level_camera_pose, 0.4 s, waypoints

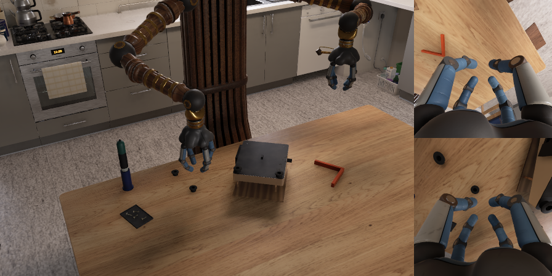R -72 928 1347, 0 100 0, 55 0 -83, 45, tips 0 -32 179, 32 0 179, 0 32 179, -32 0 179. L 574 773 1724, 0 100 0, -43 0 90, 44, tips 0 32 179, 32 0 179, 0 -32 179, -32 0 179. Base. Camera 1832, -2 51 86, 100 4 0
R482732587500600500555500417045t500500500i500500500m500500500r500500500 L643693681500600500457500590044t500500500i500500500m500500500r500500500 B500500500

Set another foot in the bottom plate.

R474744588500600500543500410044 L643693681500600500457500590045t500499500i501500500m500499500
